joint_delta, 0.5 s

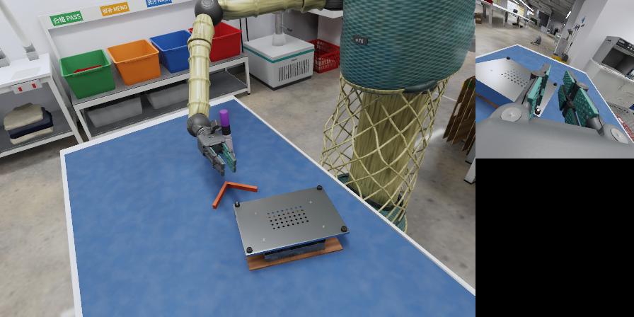R joints 91 33 52 86 46 -42 30, 825 21 233, 15 98 -10, 98 -14 10, 26. Torso joints 777. Base. Camera 1187 671 831, -42 -67 -61, -81 59 -9

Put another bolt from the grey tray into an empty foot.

R625542399516273490376500 B500500500
